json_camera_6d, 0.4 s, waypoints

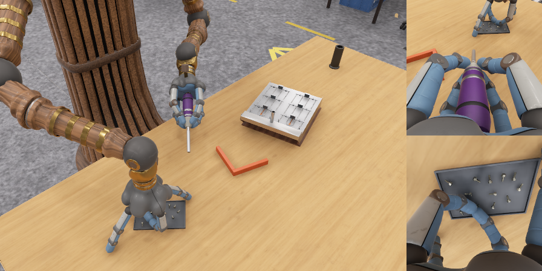R -149 250 1007, -1 74 68, 65 52 -56, 0, tips 0 -7 162, 134 0 167, 0 8 162, -133 0 168. L -52 -46 1181, 3 92 -40, -72 -26 -64, 22, tips 0 21 177, 22 -1 178, 0 -21 177, -19 -1 178. Base. Camera 1630, 0 -74 -68
{"right": {"position": [-0.149, 0.250, 1.007], "rotation": [0.762, -0.433, 0.482, 0.648, 0.519, -0.557], "gripper": 0.000, "thumb": [0.000, -0.007, 0.162], "index": [0.134, 0.000, 0.167], "middle": [0.000, 0.008, 0.162], "ring": [-0.133, 0.000, 0.168]}, "left": {"position": [-0.052, -0.046, 1.181], "rotation": [0.693, -0.308, -0.652, -0.720, -0.258, -0.644], "gripper": 0.022, "thumb": [0.000, 0.021, 0.177], "index": [0.022, -0.001, 0.178], "middle": [0.000, -0.021, 0.177], "ring": [-0.019, -0.001, 0.178]}, "base": [0.000, 0.000, 0.000]}

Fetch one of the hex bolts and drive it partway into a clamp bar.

{"right": {"position": [-0.150, 0.241, 0.997], "rotation": [0.762, -0.431, 0.484, 0.648, 0.519, -0.557], "gripper": 0.000, "thumb": [0.000, -0.005, 0.161], "index": [0.132, 0.000, 0.168], "middle": [0.000, 0.006, 0.160], "ring": [-0.133, 0.000, 0.169]}, "left": {"position": [-0.052, -0.046, 1.180], "rotation": [0.693, -0.306, -0.653, -0.720, -0.256, -0.645], "gripper": 0.007, "thumb": [0.001, 0.005, 0.168], "index": [-0.009, -0.002, 0.157], "middle": [0.002, 0.008, 0.158], "ring": [0.009, -0.002, 0.160]}, "base": [0.000, 0.000, 0.000]}
